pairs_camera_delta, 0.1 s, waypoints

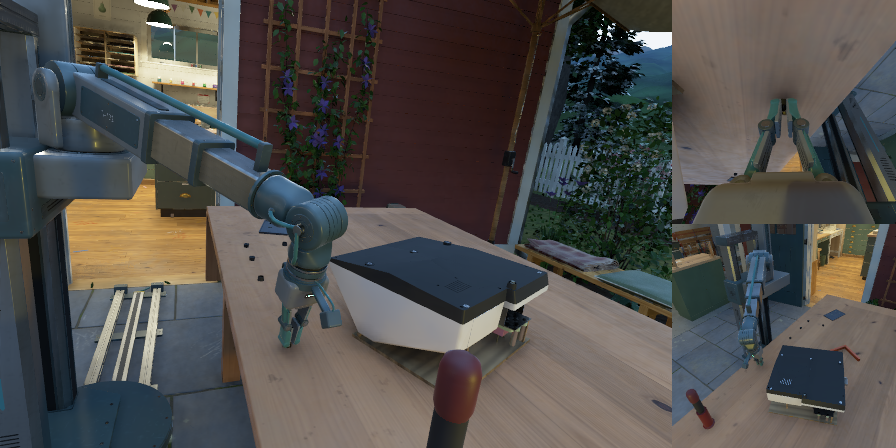R -80 193 688, -23 86 46, -82 8 -57, 6. Base. Camera 1163, 10 -96 -26

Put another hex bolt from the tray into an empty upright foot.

position x=-1 y=+2 z=+2 grip=-6 | base forward=+0 left=+0 turn_left=+0.0
